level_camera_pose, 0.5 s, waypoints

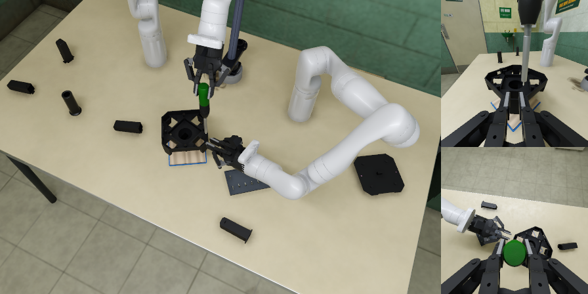R -43 847 710, -15 86 -49, -96 0 29, 31. L -15 1072 660, -78 22 59, 60 0 80, 14. Camera 1987, 0 85 52, 100 -1 0
R489712428485586451404500529031 L496768415422522559560500580014

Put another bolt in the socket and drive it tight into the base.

R483722439488586451403499523000 L491770419425521563564500577010
